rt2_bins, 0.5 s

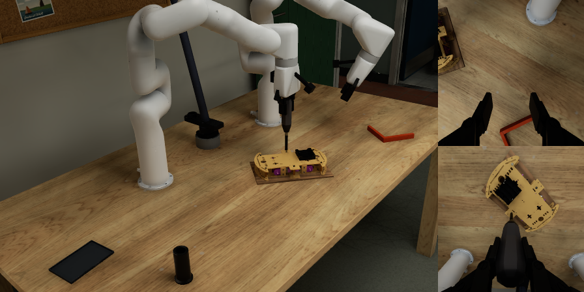R 344 60 225, -1 2 -100, 3 -100 -2, 33. L 400 381 190, -39 -22 -89, -49 87 0, 60. Camera 1227 -1187 815, -63 64 -44, 73 68 -6

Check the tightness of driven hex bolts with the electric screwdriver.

0 136 136 149 128 128 128 255 128 128 128 128 128 128 84
